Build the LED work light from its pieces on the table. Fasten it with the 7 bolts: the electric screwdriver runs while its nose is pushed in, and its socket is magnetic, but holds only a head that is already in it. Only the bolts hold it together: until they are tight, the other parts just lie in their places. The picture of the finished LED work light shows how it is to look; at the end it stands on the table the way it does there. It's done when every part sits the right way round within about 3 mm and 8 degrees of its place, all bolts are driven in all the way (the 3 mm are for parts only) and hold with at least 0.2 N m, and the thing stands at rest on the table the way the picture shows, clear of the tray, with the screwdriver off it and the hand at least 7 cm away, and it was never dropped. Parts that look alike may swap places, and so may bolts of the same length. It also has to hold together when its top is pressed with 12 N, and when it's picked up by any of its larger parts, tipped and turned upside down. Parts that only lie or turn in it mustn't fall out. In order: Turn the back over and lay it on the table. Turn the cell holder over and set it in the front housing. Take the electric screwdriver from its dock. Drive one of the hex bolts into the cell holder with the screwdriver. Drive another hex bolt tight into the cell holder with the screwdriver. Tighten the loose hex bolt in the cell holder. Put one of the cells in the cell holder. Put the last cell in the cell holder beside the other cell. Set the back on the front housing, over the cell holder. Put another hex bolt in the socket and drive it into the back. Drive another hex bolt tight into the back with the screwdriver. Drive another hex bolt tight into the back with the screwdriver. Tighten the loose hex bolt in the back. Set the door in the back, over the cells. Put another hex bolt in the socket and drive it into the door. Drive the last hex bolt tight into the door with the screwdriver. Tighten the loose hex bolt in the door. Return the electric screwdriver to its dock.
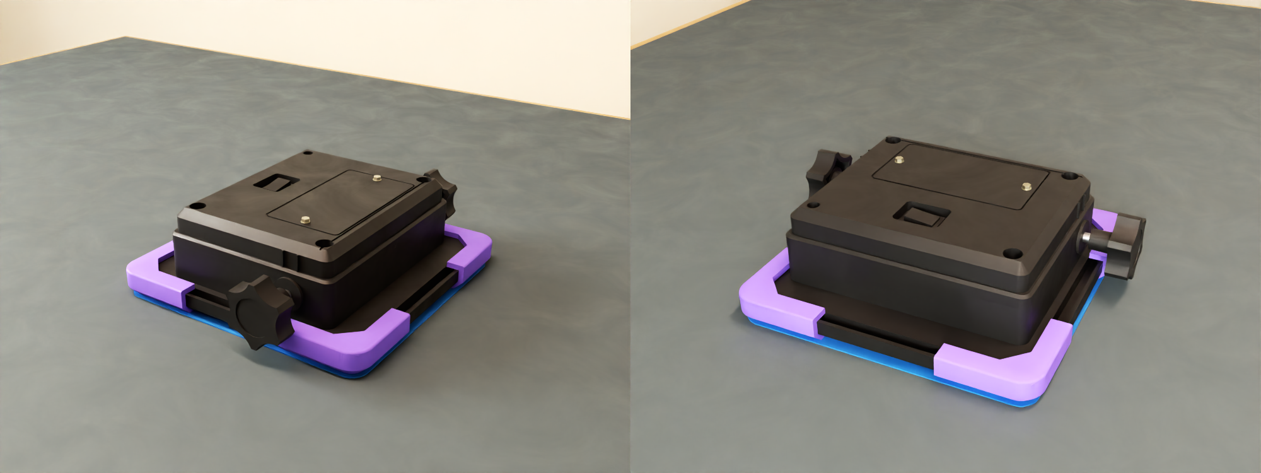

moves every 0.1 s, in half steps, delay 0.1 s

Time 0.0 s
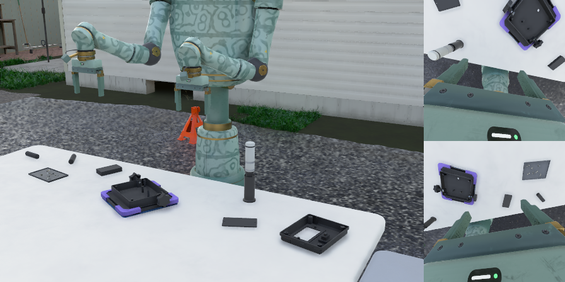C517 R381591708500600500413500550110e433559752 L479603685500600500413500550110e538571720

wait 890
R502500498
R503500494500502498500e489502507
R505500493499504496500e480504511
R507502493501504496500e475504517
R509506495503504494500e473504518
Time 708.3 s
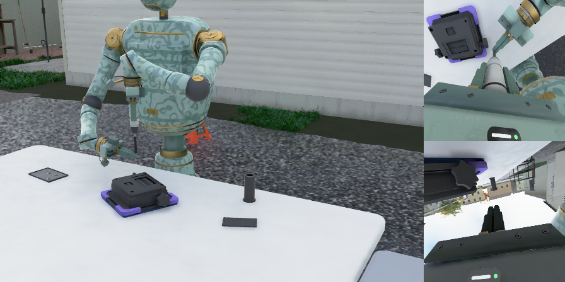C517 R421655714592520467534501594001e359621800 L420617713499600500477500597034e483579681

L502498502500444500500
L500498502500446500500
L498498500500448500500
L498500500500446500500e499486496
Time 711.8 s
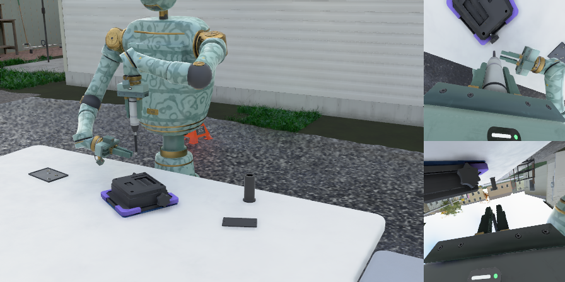C517 R412654717592521467533501594011e355620804 L423614707500600500410500543034e488570677

R415510533494478531500 L535500424498558500500
R406516535492472541500 L524512443498546500500e542532506
R404518535490470545500 L515528468500526500500
R404522539490470545500 L508536489500510500500
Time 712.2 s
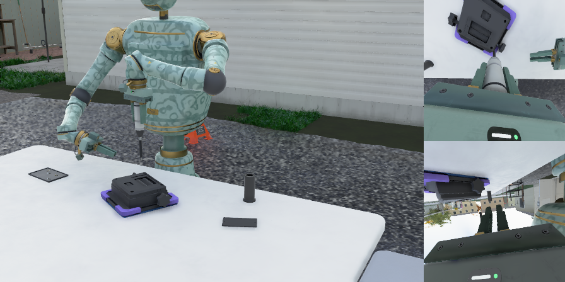C517 R393657724588543481515513598011e343612804 L429618695499600500428500570034e498577678

R401522541492470545503 L504534501
R401524541492470545500 L501530504
R400524537491470547496 L500528502
R402522535491472547500 L500518500
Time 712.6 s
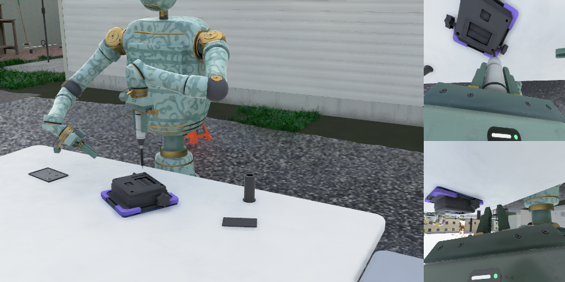C517 R372662732572569494488520597009e335603805 L429625695499600500429500570034e499582680

R401520533492472545500
R399518532492470545500
R397518532492470545500
R397516532490472545500
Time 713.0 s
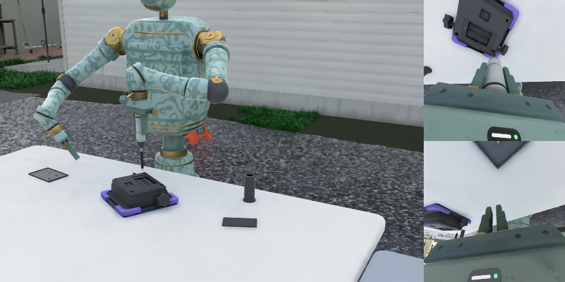C517 R351666739546589501462519591010e330597808 L429626695499600500429500570034e499583680

R399516532492472545500
R401516531492472545500
R401516527492472545500
R412520524492476541500
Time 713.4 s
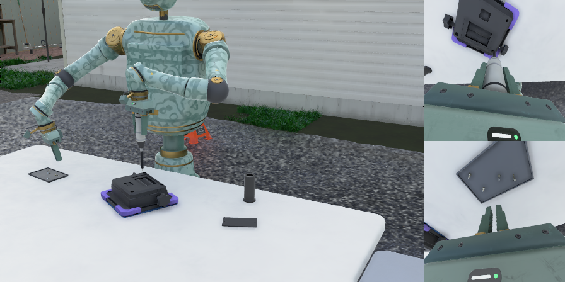C517 R329669745515599502440508580010e327594813 L429626695499600500429500570034e499583680

R425528518493480533500
R452534511495486522500
R479534507
R497522504
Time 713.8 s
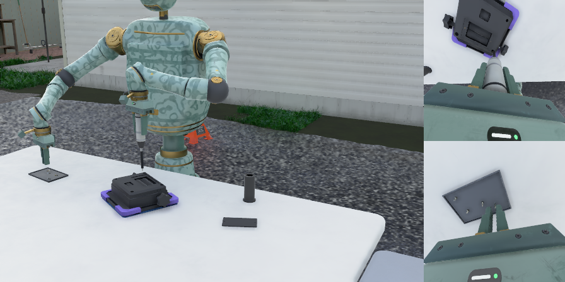C517 R318676748499600499431500573010e328595815 L429626695499600500429500570034e499583680

R502510500
R502502500
hold
hold
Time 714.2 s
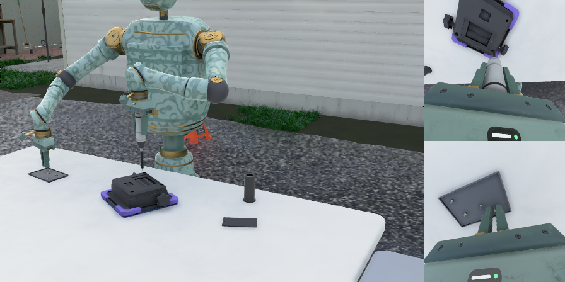C517 R318677748499600499432500573010e328595815 L429626695499600500429500570034e499583680

hold
hold
hold
hold
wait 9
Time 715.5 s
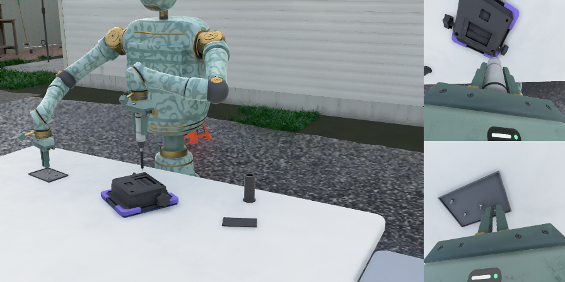C517 R318677748499600499432500573010e328595815 L429626695499600500429500570034e499583680

hold
hold
hold
hold
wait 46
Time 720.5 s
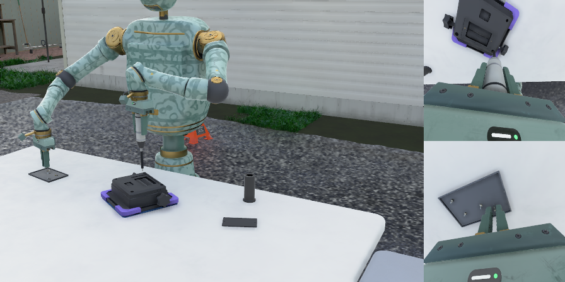C517 R318677748499600499432500573010e328595815 L429626695499600500429500570034e499583680

hold
hold
hold
hold
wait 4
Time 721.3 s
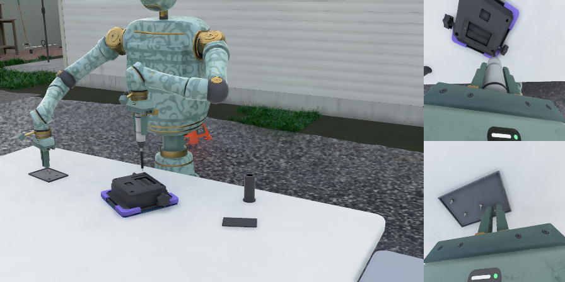C517 R318677748499600499432500573010e328595815 L429626695499600500429500570034e499583680

hold
hold
hold
hold
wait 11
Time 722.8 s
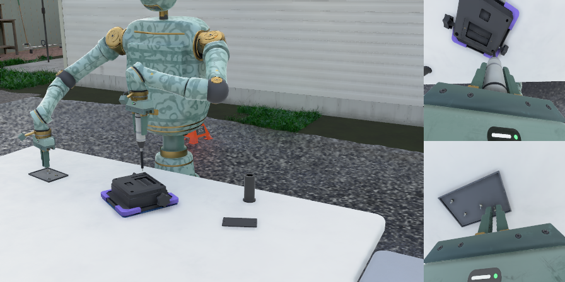C517 R318677748499600499432500573010e328595815 L429626695499600500429500570034e499583680

hold
hold
hold
hold
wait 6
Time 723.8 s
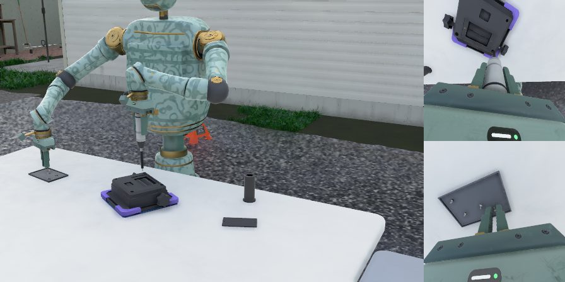C517 R318677748499600499432500573010e328595815 L429626695499600500429500570034e499583680

hold
hold
hold
hold
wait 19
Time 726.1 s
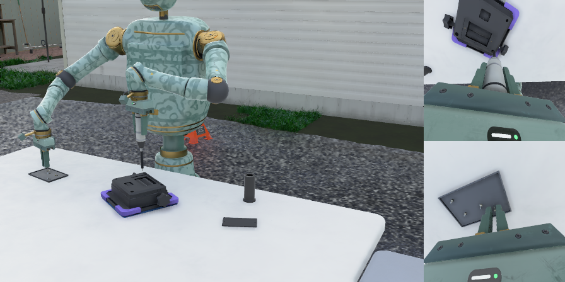C517 R318677748499600499432500573010e328595815 L429626695499600500429500570034e499583680

hold
hold
hold
hold
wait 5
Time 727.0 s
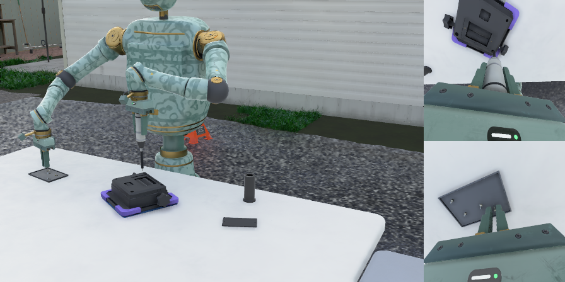C517 R318677748499600499432500573010e328595815 L429626695499600500429500570034e499583680

hold
hold
hold
hold
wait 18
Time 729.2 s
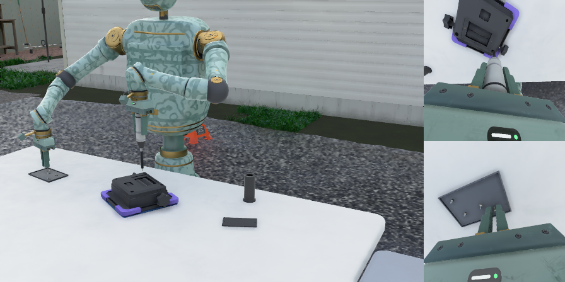C517 R318677748499600499432500573010e328595815 L429626695499600500429500570034e499583680

hold
hold
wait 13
R500508498 L504504501
R499518496 L508514501
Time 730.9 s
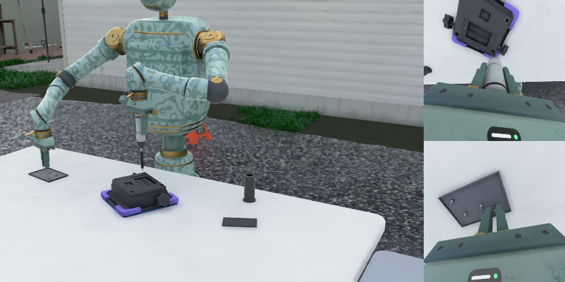C517 R318678748499600499432500573010e328596815 L429626695499600500429500570034e500583680

R499520496 L508518501
R498516498 L506514499
R500514500 L504510501
R500512502 L502508502
